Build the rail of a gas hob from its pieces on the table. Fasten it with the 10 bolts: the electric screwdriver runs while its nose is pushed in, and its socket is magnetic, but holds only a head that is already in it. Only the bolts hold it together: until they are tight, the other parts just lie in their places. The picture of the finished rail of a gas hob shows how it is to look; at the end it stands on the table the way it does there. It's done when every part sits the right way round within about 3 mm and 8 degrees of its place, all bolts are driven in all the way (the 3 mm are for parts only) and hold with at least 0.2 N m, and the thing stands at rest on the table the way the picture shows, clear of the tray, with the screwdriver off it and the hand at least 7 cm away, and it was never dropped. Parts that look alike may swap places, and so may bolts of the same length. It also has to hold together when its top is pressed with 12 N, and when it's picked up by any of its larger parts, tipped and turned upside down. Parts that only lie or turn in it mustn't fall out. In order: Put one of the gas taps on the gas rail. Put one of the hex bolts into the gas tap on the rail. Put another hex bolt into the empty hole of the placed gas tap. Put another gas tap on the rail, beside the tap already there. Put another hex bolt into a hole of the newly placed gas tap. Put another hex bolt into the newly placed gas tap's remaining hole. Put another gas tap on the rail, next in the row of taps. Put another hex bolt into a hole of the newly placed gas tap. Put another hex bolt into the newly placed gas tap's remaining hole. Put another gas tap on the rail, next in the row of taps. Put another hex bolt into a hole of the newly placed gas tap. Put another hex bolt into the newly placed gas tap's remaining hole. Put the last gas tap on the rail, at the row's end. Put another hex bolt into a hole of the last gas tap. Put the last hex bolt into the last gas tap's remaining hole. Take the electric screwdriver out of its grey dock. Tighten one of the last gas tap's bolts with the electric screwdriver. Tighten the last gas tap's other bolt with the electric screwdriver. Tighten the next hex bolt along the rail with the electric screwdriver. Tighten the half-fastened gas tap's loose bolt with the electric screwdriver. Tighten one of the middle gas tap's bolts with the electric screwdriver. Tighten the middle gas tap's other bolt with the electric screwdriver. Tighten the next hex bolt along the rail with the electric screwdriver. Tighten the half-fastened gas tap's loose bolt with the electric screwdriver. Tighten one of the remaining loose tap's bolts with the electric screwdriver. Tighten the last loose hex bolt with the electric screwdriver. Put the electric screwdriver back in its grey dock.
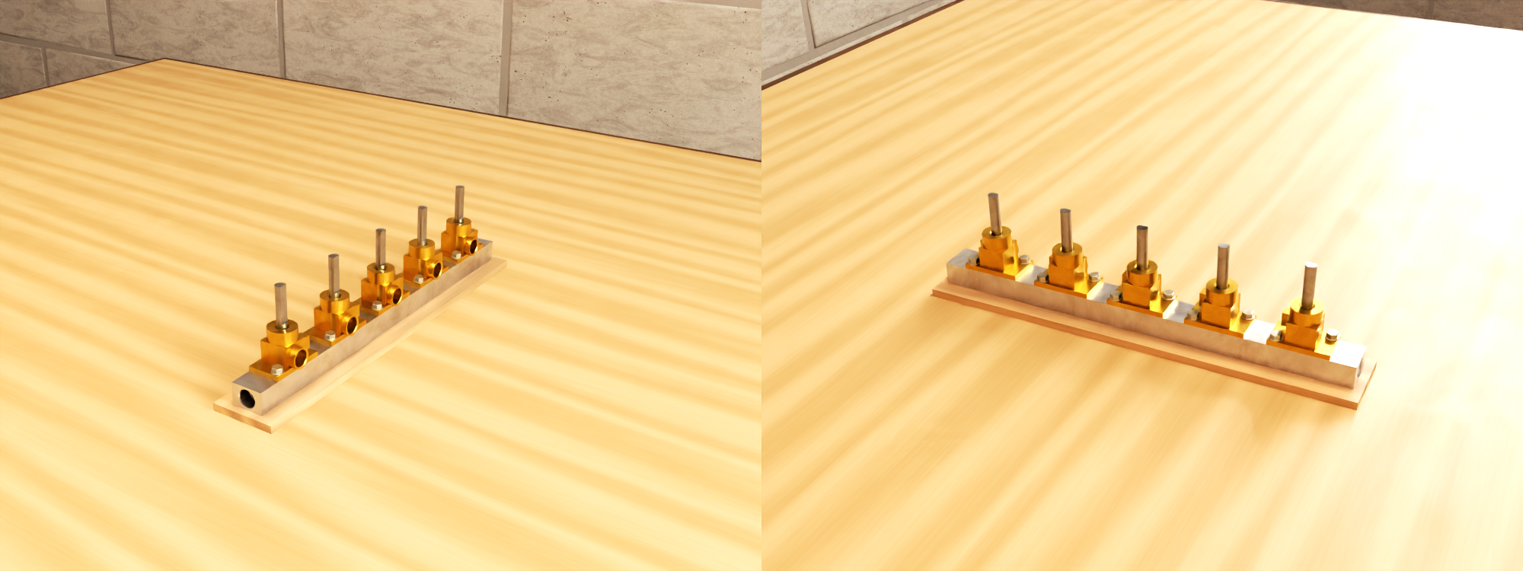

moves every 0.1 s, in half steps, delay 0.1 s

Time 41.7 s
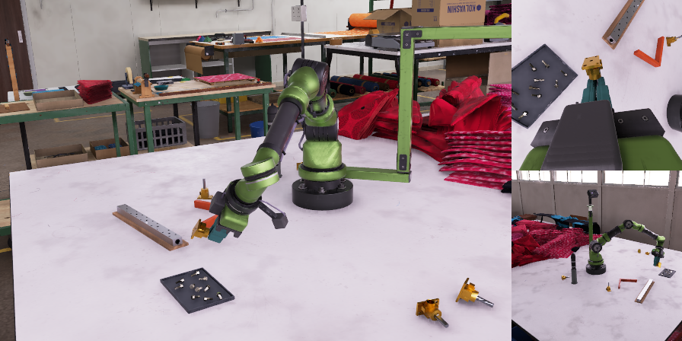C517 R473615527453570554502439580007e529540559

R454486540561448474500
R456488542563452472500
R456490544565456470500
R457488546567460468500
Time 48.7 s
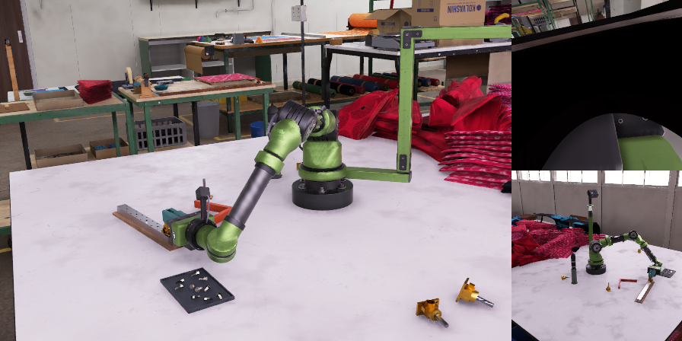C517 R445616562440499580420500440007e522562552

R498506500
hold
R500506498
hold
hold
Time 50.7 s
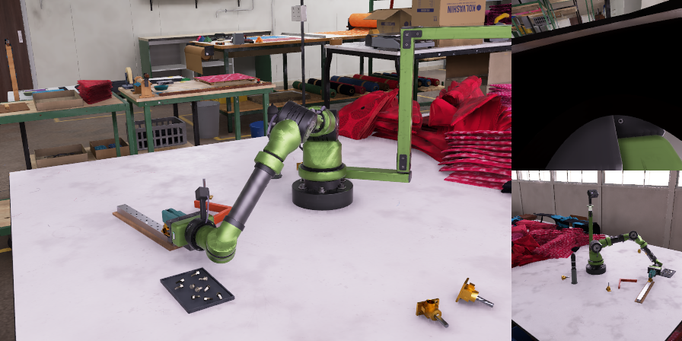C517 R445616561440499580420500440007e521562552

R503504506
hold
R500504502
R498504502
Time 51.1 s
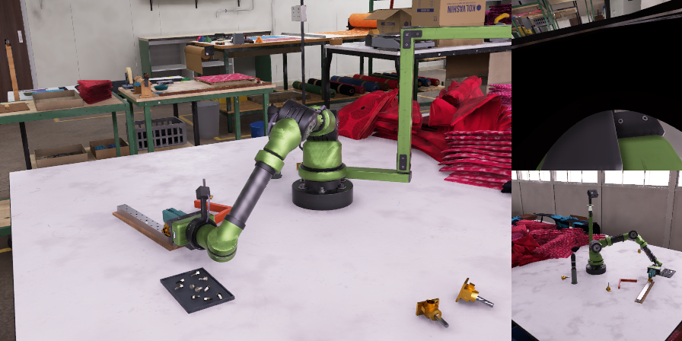C517 R445616562439500580420500439007e522561552

R496504500
R496504498
hold
R502504496
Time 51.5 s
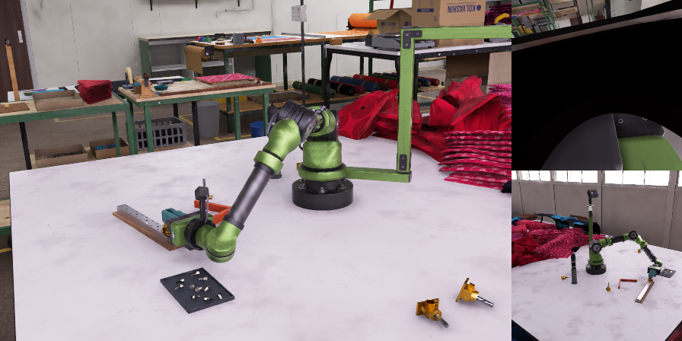C517 R445616562440500580420501440007e521562552

R504504496
hold
R504502502
hold
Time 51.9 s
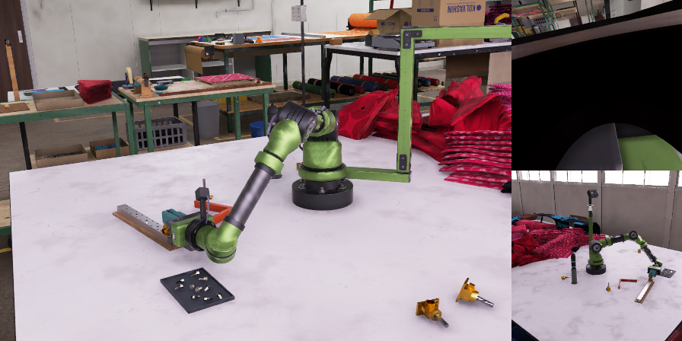C517 R445617561439500580420500439007e521562552

hold
R502502502
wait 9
R502504502500502498514
R502504502500502498512
hold
hold
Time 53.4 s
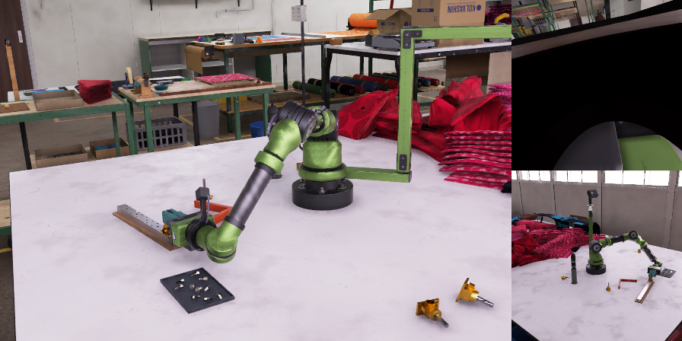C517 R445617561440500580420500440007e521562552

hold
hold
R500498500
R498488500
R498476502500500500516
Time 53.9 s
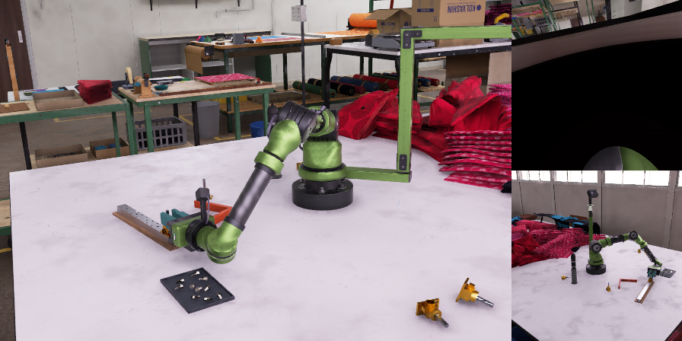C517 R446617562440500580420501440019e521562552

R500462502
R500454502
R500458500
R500468500
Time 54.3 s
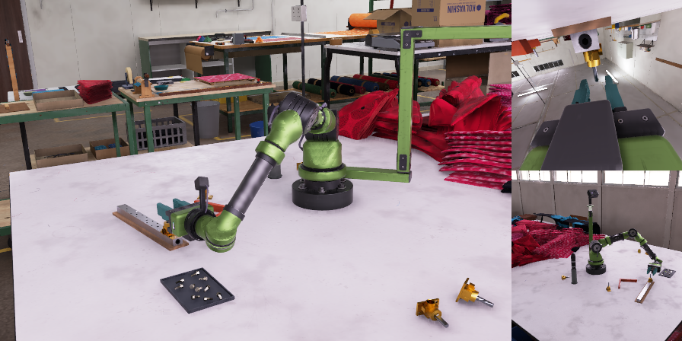C517 R445609562440501580420501440035e523555553

R500480500
hold
hold
hold
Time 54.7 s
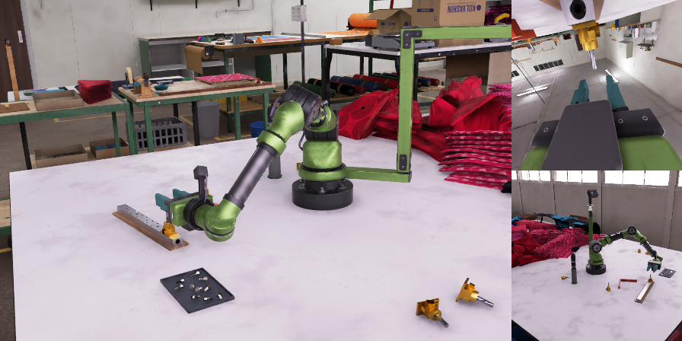C517 R445605562440500580420501440035e524553554

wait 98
R500496500
R500486498
R499478488498492498500
R497482468495476491500
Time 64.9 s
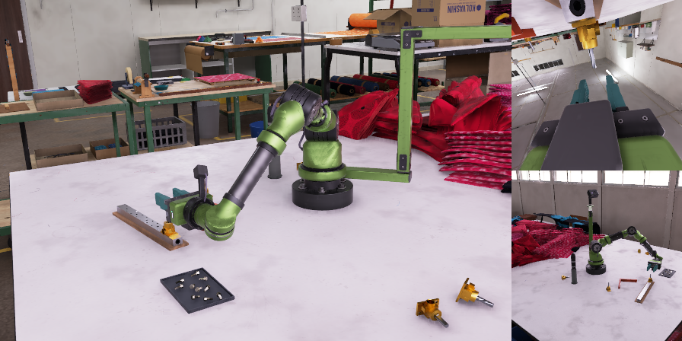C517 R445604562440500580420501440035e525551554

R500494442492458483487
R502516414490442477500e520442526
R508534396488430475500
R515540391488426475500
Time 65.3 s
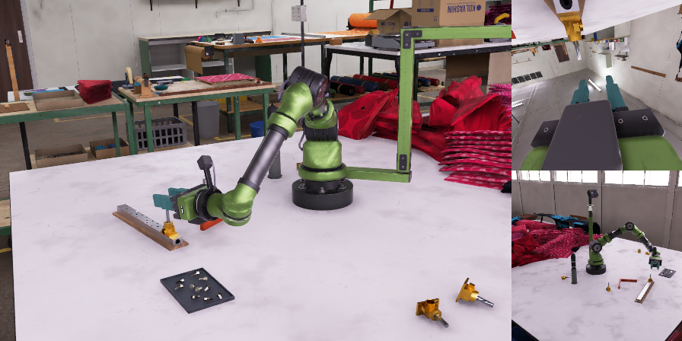C517 R446604547417514554446505416022e529540559

R521544389490426475500
R525546390492426475500
R530546394494430477500
R531544405494436481500
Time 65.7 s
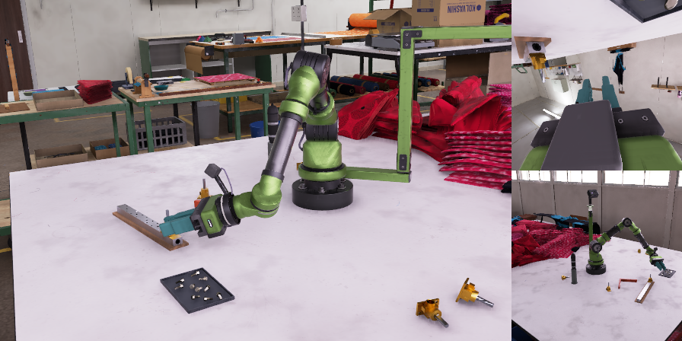C517 R451614524406533503498505400022e531534563

R530542420496446483500e483496506
R521540446497462488500
R513536469499478494500
R507530487498490498500
